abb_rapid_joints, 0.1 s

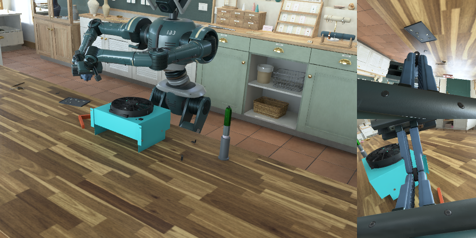R joints 69 90 -101 116 13 34 -128, 407 -248 208, 50 85 -16, 86 -51 0, 8. L joints 84 -7 -87 59 -59 66 118, 423 -221 218, -35 -60 -72, 87 -50 0, 7. Torso joints 383. Base. Camera 1641 1207 770, -75 -53 -38, -59 80 5
T_ROB_R: MoveAbsJ [69.1,90.1,-100.8,116.1,12.9,33.9,-128.1], vmax, fine, tool0;
T_ROB_R: g_MoveTo 8.3;
T_ROB_L: MoveAbsJ [84.2,-7.4,-87.0,58.7,-59.4,65.7,118.0], vmax, fine, tool0;
T_ROB_L: g_MoveTo 7.2;
Set_torso [383.4];
Set_base [0.0,0.0,0.0];

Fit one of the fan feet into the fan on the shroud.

T_ROB_R: g_MoveTo 15.3;
T_ROB_L: MoveAbsJ [84.2,-7.4,-87.0,58.8,-59.4,65.7,118.0], vmax, fine, tool0;
T_ROB_L: g_MoveTo 4.6;
